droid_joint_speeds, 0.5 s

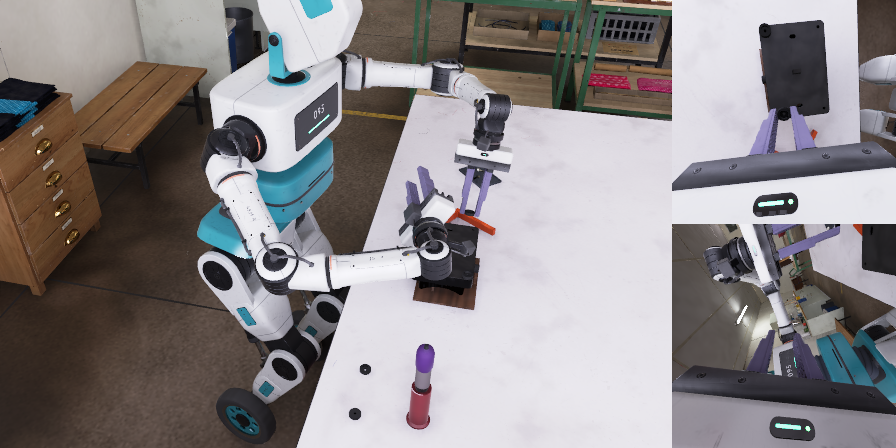R joints 65 36 -59 72 -21 91 -142, 429 -58 1077, -51 86 5, -46 -22 -86, 34. L joints 86 30 -75 84 -86 92 -20, 515 99 925, -3 -23 -97, -96 -27 9, 24. Torso joints 308. Base. Camera 853 -1211 1883, -38 70 -61, 88 48 0

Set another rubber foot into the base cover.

[0.00, 0.00, 0.00, 0.00, 0.00, 0.00, 0.00, 0.73, 0.01, -0.22, -0.23, -0.15, -0.26, 0.08, 0.04, 0.84, 0.000, 0.000, 0.000, 0.000]
